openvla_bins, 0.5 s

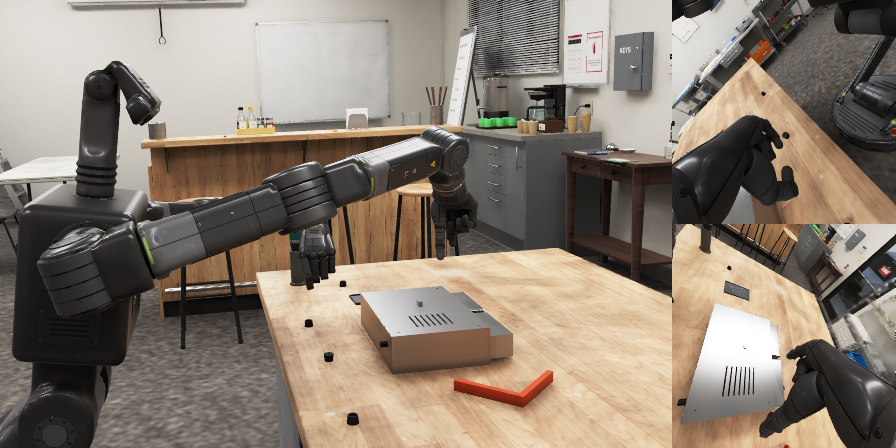R 213 44 1401, 4 98 18, 34 -18 92, 72, tips 15 -12 123, 15 105 124, 6 44 74, -10 40 66, -22 39 60. L -54 138 1565, 4 98 18, -4 -18 98, 17, tips 17 -24 106, 17 -69 108, 6 -43 74, -10 -40 66, -21 -39 60. Base. Camera 1303, -4 -98 -19

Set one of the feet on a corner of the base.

108 153 104 128 98 122 118 128 142 127 128 110 120 128 128 128 128 128 128 128 128 128 131 132 159 126 101 123 46 128 128 128 128 128 128 128 128 128 128 128 128 128 128 128 128 128 128
